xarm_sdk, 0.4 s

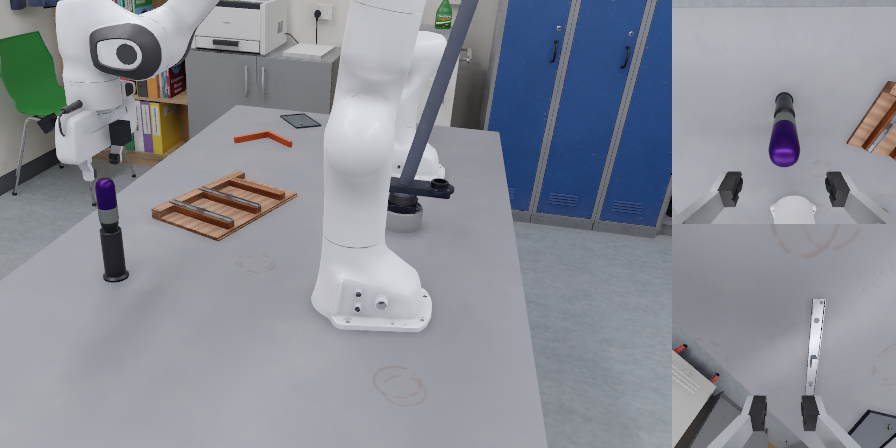R 150 -763 93, 0 1 -100, 57 82 0, 29. L 511 397 231, 0 0 -100, 0 -100 0, 70. Camera -71 1325 632, 15 -89 -44, -98 -19 5
right.set_servo_cartesian([149.8, -762.5, 92.7, 179.8, -0.3, 145.5])
right.set_gripper_position(305)
left.set_servo_cartesian([511.1, 396.7, 230.8, 179.9, 0.1, -0.2])
left.set_gripper_position(743)

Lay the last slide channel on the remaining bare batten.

right.set_servo_cartesian([180.2, -737.9, 47.7, 179.3, -0.4, 146.0])
left.set_servo_cartesian([511.0, 396.8, 230.8, 179.9, 0.0, -0.3])
